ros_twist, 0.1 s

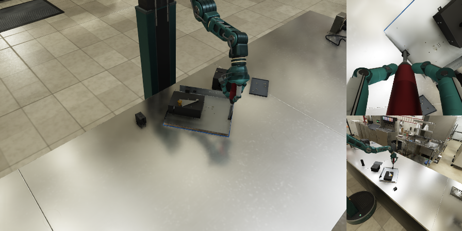R 646 -190 163, 1 0 -100, -80 60 -1, 28, tips 0 -22 152, 21 12 151, -19 11 152. Base. Camera 1154 -1002 932, -54 48 -69, 67 74 0

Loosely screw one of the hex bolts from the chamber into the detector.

twist: {linear: {x: 0.000, y: 0.000, z: -0.010}, angular: {x: 0.00, y: 0.00, z: 0.00}}
gripper: {position: 0.013}
thumb: {thumb_x: 0.000, thumb_y: 0.000, thumb_z: 0.000}
index: {index_x: 0.000, index_y: 0.000, index_z: 0.000}
middle: {middle_x: 0.000, middle_y: 0.000, middle_z: 0.000}
cmd_vel: {linear: {x: 0.000, y: 0.000}, angular: {z: 0.00}}
